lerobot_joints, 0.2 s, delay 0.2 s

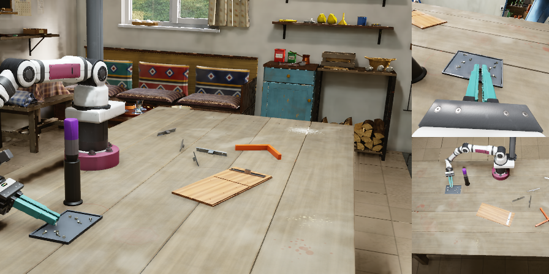R joints 97 79 60 32 99 8, 159 -463 784, 90 15 -40, 17 -99 0, 6. Camera 752 -1339 1242, -26 93 -25, 96 28 4
{"j1.pos": 96.8, "j2.pos": 79.4, "j3.pos": 60.5, "j4.pos": 32.3, "j5.pos": 98.8, "j6.pos": 8.3, "grip.pos": 8}

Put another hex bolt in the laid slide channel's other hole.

{"j1.pos": 96.8, "j2.pos": 79.9, "j3.pos": 60.0, "j4.pos": 32.4, "j5.pos": 98.6, "j6.pos": 8.2, "grip.pos": 0}
